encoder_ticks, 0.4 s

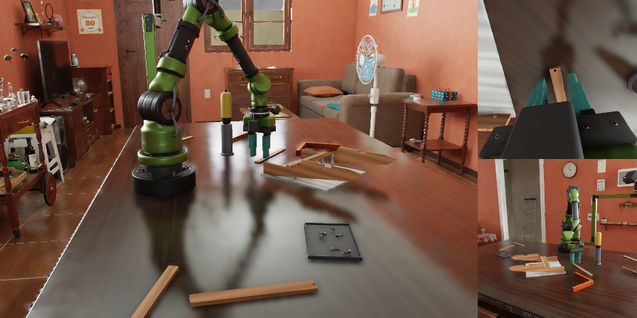R joints -41 25 -9 120 -5 41 145, 297 194 30, 0 -1 -100, -79 61 -1, 36. Camera 73 -1130 382, 11 96 -27, 99 -12 -2
1583,2331,1949,3419,1997,2511,3702,36

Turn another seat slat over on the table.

1576,2434,1977,3225,1954,2617,3729,36
